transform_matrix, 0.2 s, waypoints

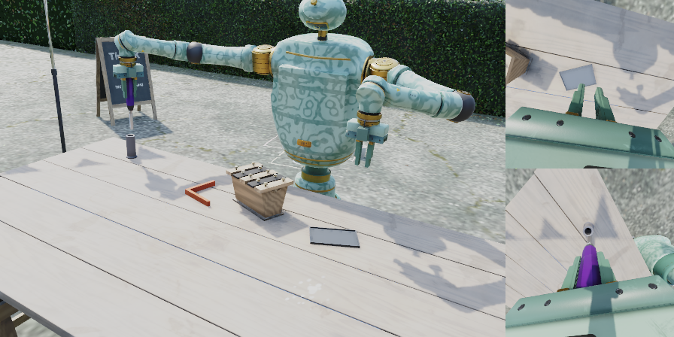R 372 -701 280, 0 0 -100, -93 37 0, 28. L 418 310 239, 0 0 -100, 1 100 0, 20. Base. Camera 1628 649 692, -80 -47 -38, -52 85 4
right matrix: -0.375 -0.927 0.002 0.372 -0.927 0.375 -0.005 -0.701 0.004 -0.004 -1.000 0.280; gripper: 0.028
left matrix: -1.000 0.009 -0.005 0.418 0.009 1.000 0.004 0.310 0.005 0.004 -1.000 0.239; gripper: 0.020
base: 0.000 0.000 0.000

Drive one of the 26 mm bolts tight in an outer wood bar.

right matrix: -0.375 -0.927 0.001 0.377 -0.927 0.375 -0.001 -0.661 0.001 -0.001 -1.000 0.292; gripper: 0.000
left matrix: -1.000 0.009 -0.004 0.418 0.009 1.000 0.004 0.311 0.004 0.004 -1.000 0.239
